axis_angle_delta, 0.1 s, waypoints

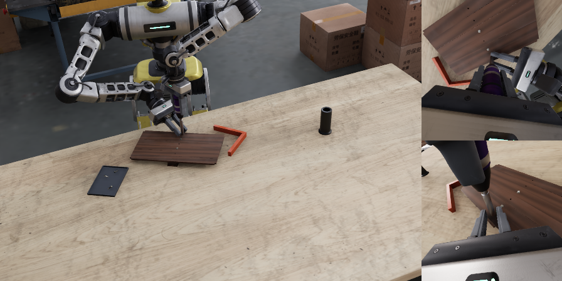R 345 37 35, 67 56 -49, 65 -76 0, 22. L 353 42 134, 0 1 -100, -81 -58 0, 33. Base. Camera 1942 86 1139, -81 3 -59, 9 99 -7

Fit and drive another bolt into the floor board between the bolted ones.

right position: 0.0 -0.1 -0.4; rotation: -0.78 0.53 -0.33 0.5
left position: 0.1 0.1 1.8; rotation: 0.26 0.96 0.11 0.3; gripper: 1.5
base: 0.0 0.0 0.0
